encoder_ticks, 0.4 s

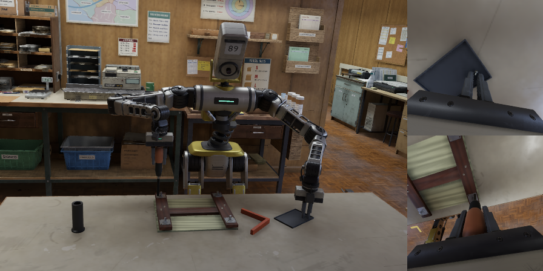R joints 66 75 -65 120 86 -95 44, 360 -319 956, 0 1 -100, 0 -100 -1, 34. L joints 55 43 -70 73 -112 78 -168, 499 297 775, 0 0 -100, 27 96 0, 10. Torso joints 421. Base. Camera 1874 -374 1515, -95 15 -28, 14 99 6
2795,2899,1312,3415,3026,972,2544,34,2675,2539,1252,2881,768,2940,139,10,421,0,0,2048

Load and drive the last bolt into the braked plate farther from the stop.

2798,2896,1315,3411,3029,966,2543,25,2673,2538,1251,2877,768,2935,137,10,421,0,0,2048
